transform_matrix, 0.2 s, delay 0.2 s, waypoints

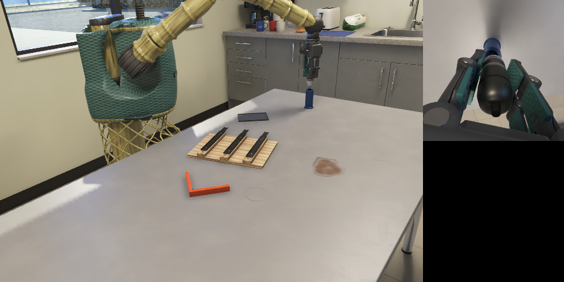R 900 -9 939, -1 0 -100, -45 89 0, 33. Base. Camera 678 -1735 1374, -16 89 -42, 99 15 -6
matrix: -0.892 -0.451 -0.007 0.900 -0.451 0.892 -0.004 -0.009 0.008 -0.001 -1.000 0.939; gripper: 0.033
base: 0.000 0.000 0.000

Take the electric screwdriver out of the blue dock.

matrix: -0.892 -0.452 -0.011 0.896 -0.452 0.892 -0.003 -0.013 0.011 0.002 -1.000 1.005; gripper: 0.023
